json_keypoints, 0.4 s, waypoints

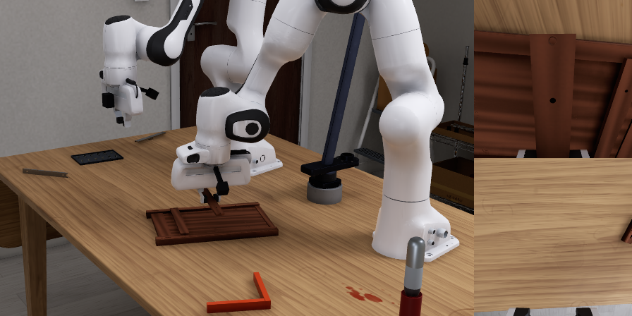R 470 -325 221, -1 3 -100, 4 100 3, 34. L 395 12 87, 0 -8 -100, 96 -27 2, 20. Camera 1359 1529 774, -54 -78 -31, -83 56 2
{"right": {"points": [470.4, -329.0, 341.1, 468.8, -352.4, 220.3, 470.8, -298.1, 222.0]}, "left": {"points": [395.1, 20.9, 206.2, 414.2, 6.1, 86.9, 375.3, 16.9, 86.2]}}

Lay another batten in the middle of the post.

{"right": {"points": [470.1, -329.4, 340.2, 470.4, -356.5, 220.1, 470.5, -302.1, 220.2]}, "left": {"points": [388.1, 11.7, 181.6, 397.7, 8.1, 61.6, 378.7, 15.4, 61.6]}}
